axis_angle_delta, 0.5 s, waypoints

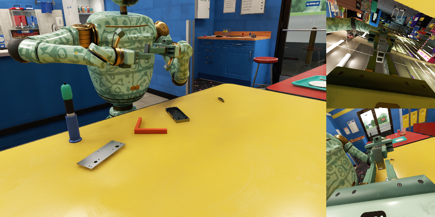R 451 -134 297, -6 99 -10, 100 6 -7, 27. L 452 -108 318, 6 -99 11, 100 6 -7, 22. Base. Camera 1205 -682 411, -72 61 -35, 65 76 -3

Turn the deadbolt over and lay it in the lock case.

right position: -0.1 -1.0 0.0; rotation: -0.27 0.39 0.88 0.3; gripper: 3.6
left position: 0.0 0.0 0.0; rotation: -0.55 -0.71 0.45 0.4; gripper: 1.9
base: 0.0 0.0 0.0
